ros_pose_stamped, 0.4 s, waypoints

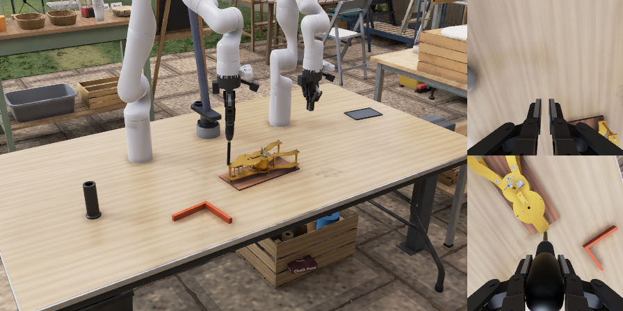R 417 -142 253, 1 1 -100, 87 -50 0, 34. L 300 295 171, 0 0 -100, 98 -17 0, 10. Camera 1775 -952 876, -77 47 -44, 52 85 -1
right_pose: {position: {x: 0.4173, y: -0.1418, z: 0.2530}, orientation: {x: -0.866, y: -0.500, z: -0.008, w: 0.003}}
right_gripper: {position: 0.0335}
left_pose: {position: {x: 0.3003, y: 0.2949, z: 0.1713}, orientation: {x: -0.766, y: -0.643, z: 0.002, w: 0.001}}
left_gripper: {position: 0.0100}

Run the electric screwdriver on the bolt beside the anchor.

right_pose: {position: {x: 0.4154, y: -0.1416, z: 0.2470}, orientation: {x: -0.866, y: -0.500, z: -0.001, w: 0.003}}
right_gripper: {position: 0.0243}
left_pose: {position: {x: 0.3002, y: 0.2950, z: 0.1713}, orientation: {x: -0.766, y: -0.643, z: 0.002, w: 0.001}}
